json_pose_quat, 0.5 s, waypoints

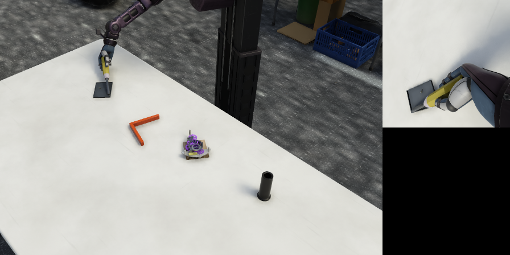R 513 -152 48, 17 90 -40, 45 -43 -78, 21, tips 13 13 104, 20 45 106, 5 48 105, -9 36 47, -18 35 42. Base. Camera 695 1565 1164, -26 -70 -66, -94 34 1
{"arm": {"position": [0.513, -0.152, 0.048], "rotation": [0.513, -0.822, -0.148, -0.198], "gripper": 0.021, "thumb": [0.013, 0.013, 0.104], "index": [0.020, 0.045, 0.106], "middle": [0.005, 0.048, 0.105], "ring": [-0.009, 0.036, 0.047], "little": [-0.018, 0.035, 0.042]}, "base": [0.000, 0.000, 0.000]}

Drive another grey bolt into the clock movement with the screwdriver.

{"arm": {"position": [0.513, -0.149, 0.047], "rotation": [0.512, -0.823, -0.152, -0.194], "gripper": 0.006, "thumb": [0.007, 0.024, 0.102], "index": [0.019, 0.041, 0.104], "middle": [0.005, 0.039, 0.101], "ring": [-0.008, 0.036, 0.047], "little": [-0.018, 0.034, 0.043]}}
